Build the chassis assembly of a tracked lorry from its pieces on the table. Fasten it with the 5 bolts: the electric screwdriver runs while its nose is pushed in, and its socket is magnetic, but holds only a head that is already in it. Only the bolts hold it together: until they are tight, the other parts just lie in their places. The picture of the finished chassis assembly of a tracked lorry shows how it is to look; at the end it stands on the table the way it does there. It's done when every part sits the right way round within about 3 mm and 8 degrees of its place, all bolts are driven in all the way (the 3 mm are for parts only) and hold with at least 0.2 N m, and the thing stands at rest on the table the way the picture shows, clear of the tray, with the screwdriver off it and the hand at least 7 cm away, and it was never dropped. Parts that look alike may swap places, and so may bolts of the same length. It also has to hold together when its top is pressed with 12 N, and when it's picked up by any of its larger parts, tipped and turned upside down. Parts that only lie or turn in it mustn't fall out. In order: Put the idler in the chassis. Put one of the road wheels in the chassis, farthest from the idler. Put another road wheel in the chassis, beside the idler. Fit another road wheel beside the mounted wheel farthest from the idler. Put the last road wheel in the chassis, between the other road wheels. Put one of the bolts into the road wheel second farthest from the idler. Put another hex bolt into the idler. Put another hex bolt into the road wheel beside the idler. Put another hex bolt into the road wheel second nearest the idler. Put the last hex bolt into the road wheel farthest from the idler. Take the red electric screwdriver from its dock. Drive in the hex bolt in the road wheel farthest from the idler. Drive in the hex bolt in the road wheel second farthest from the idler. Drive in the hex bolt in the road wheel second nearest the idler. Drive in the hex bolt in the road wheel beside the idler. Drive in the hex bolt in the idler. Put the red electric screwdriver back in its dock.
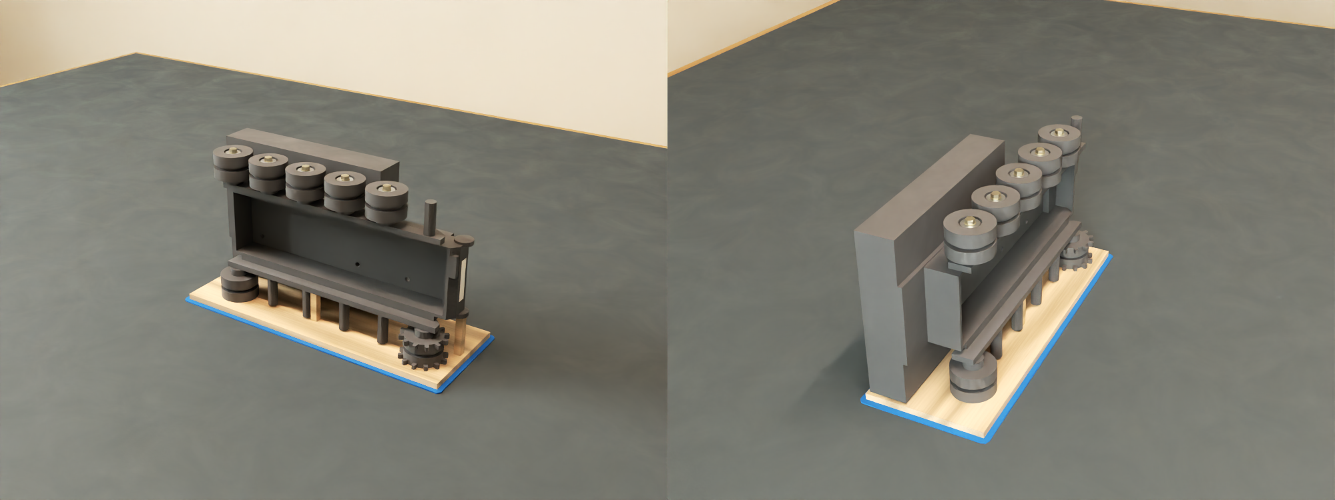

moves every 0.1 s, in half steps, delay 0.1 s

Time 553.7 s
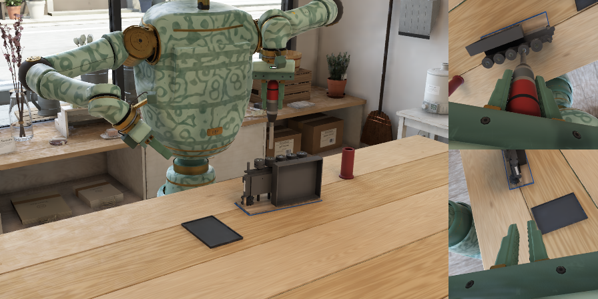C519 R469622593564571528541500409014e379578625 L537599629500600501401500511032e580539686

L499484501
hold
hold
hold
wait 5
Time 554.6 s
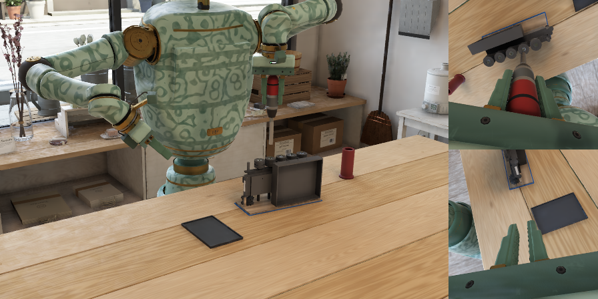C519 R469622593564571528541500409014e379578625 L536597629501600501401500511032e579538687

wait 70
L500504503
L499514501
L499522501
L499526501
L500522503
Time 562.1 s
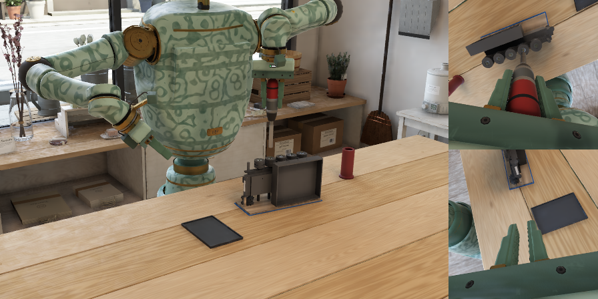C519 R469622593564571528541500409014e379578625 L536601629501600501401500511032e580540686

L500516503
hold
L499500501
hold
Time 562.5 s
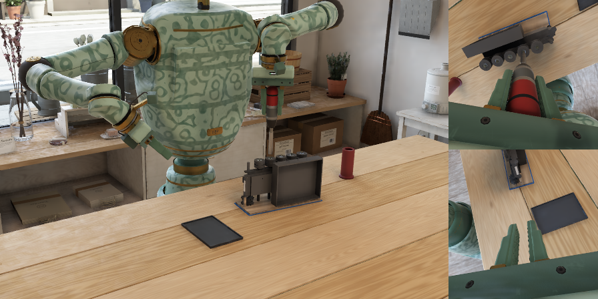C519 R469622593564571528541500409014e379578625 L536605629501600501401500511032e580542686

hold
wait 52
L500502500
L500506497
L500508497
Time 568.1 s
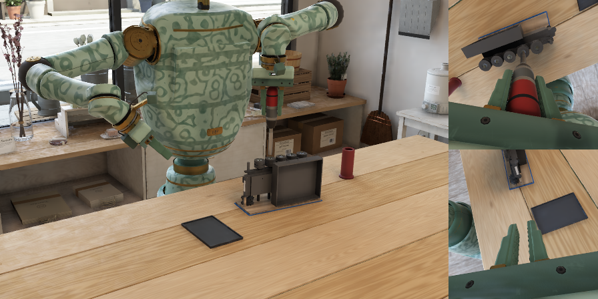C519 R469622593564571528541500409014e379578625 L536605629501600501401500511032e580542685

L500508500
L500506503
L500506503
hold
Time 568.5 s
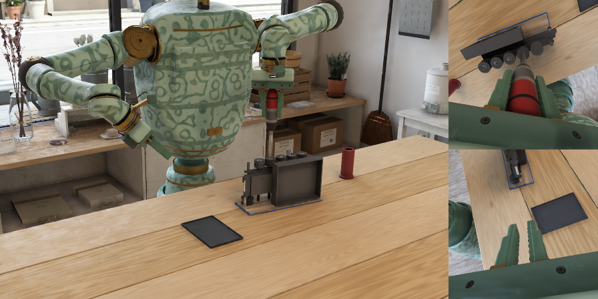C519 R469622593564571528541500409014e379578625 L536607629501600501401501511032e580543685

L500502503
L500500503
L503502503
hold
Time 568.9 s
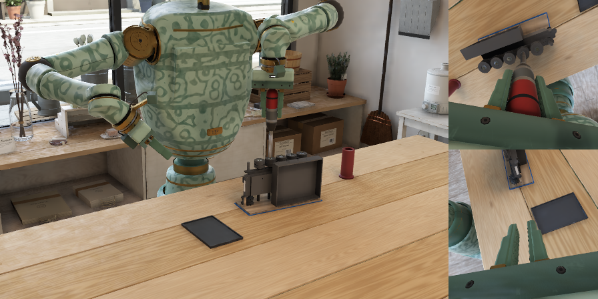C519 R469623593564571528541500409014e379578625 L536607629501600501401501511032e581543685

L501502504
L500502506
hold
L499502504
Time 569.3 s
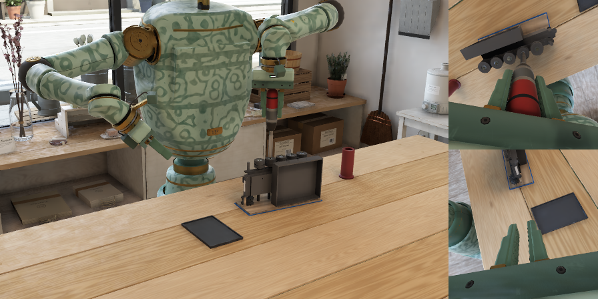C519 R469623593564571528541500409014e379578625 L536607629501600500401500511032e581543685

L499502501
hold
hold
L500502503
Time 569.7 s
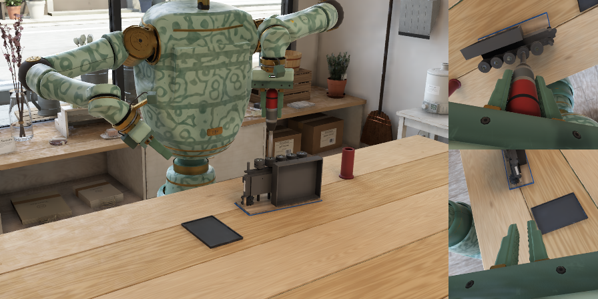C519 R469622593564571528541500409014e379578625 L536607629501600500401501511032e581543685

hold
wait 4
L503502503
L504500501
L503500503
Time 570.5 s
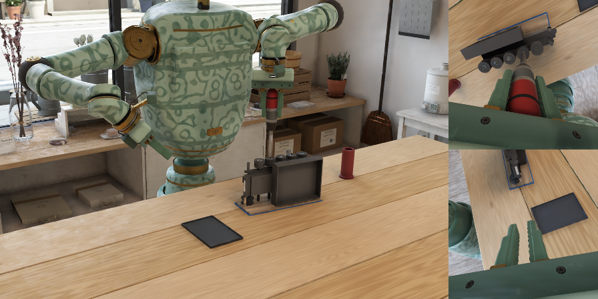C519 R469622593564571528541500409014e379578625 L536607629500600501401500511032e581543685

L501502504
hold
L500500506
hold
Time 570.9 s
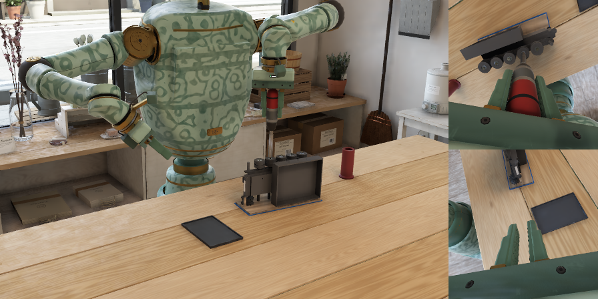C519 R469622593564571528541500409014e379578625 L537606629500600500401500511032e581543686

L499502504
L497502500
L497500500
hold
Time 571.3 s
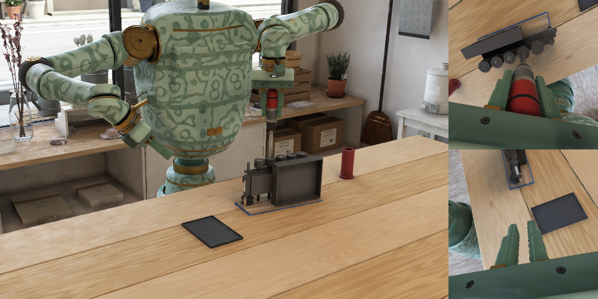C519 R469622593564571528541500409014e379578625 L536606629501600500401501511032e581543685

L500500500
hold
L501500499
L501500501
